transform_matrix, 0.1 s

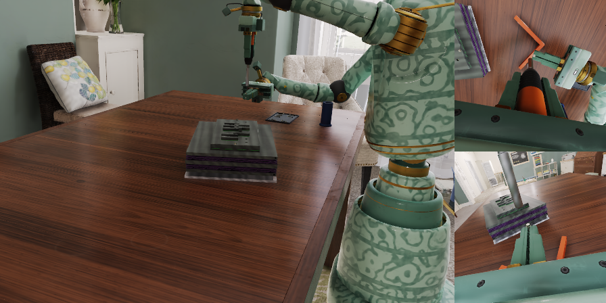R 563 49 116, 9 99 -11, 100 -9 -1, 2. L 558 67 265, -1 1 -100, 0 -100 -1, 30. Base. Camera 108 1447 391, 33 -89 -31, -93 -36 4
right matrix: 0.020 0.996 0.091 0.563 0.106 -0.092 0.990 0.049 0.994 -0.010 -0.108 0.116; gripper: 0.002
left matrix: 1.000 0.000 -0.006 0.558 0.000 -1.000 0.005 0.067 -0.006 -0.005 -1.000 0.265; gripper: 0.030
base: 0.000 0.000 0.000

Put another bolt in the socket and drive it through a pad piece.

right matrix: 0.019 0.996 0.090 0.563 0.106 -0.092 0.990 0.049 0.994 -0.010 -0.108 0.116; gripper: 0.000
left matrix: 1.000 0.000 -0.003 0.559 0.000 -1.000 0.004 0.061 -0.003 -0.004 -1.000 0.266; gripper: 0.000
